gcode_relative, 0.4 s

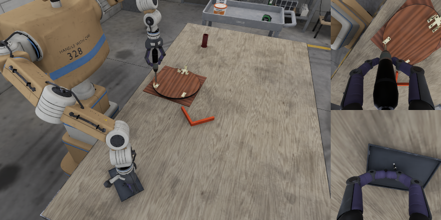R 497 -377 1, 1 0 -100, -88 48 0, 0, tips 0 -7 129, 0 6 130. L 358 210 191, 4 -1 -100, 71 71 2, 24, tips 0 20 146, 0 -20 146. Base. Camera 762 -677 824, -25 65 -71, 93 37 1

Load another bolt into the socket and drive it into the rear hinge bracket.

T1 G91 G1 X-0.5 Y4.3 Z13.4 A0.5 B-0.2 C-0.9 S0.0
T1 M100 (index) 0.0 -0.9 -0.9
T2 G91 G1 X11.9 Y-34.9 Z19.7 A-0.3 B-0.2 C1.9 S8.3
